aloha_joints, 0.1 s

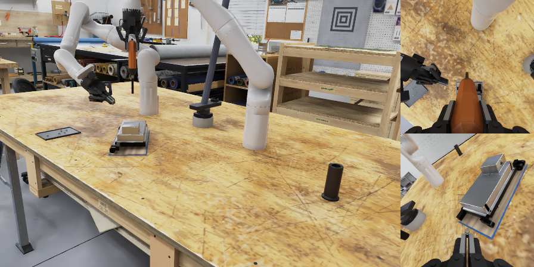R joints -61 63 -53 115 -7 53 89, 344 -247 886, -22 85 -48, 87 -5 -50, 2. L joints 59 41 -33 43 21 100 51, 250 -208 1117, 0 -1 -100, -75 66 -1, 32. Camera 1137 976 1203, -72 -62 -31, -67 74 5
[1.023, 0.714, -0.581, 0.749, 0.372, 1.745, 0.883, 0.38, -1.073, 1.104, -0.931, 2.014, -0.119, 0.933, 1.559, 0.02]

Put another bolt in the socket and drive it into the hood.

[1.027, 0.716, -0.580, 0.741, 0.374, 1.753, 0.884, 0.00, -1.142, 1.252, -0.997, 2.003, -0.037, 0.973, 1.776, 0.00]
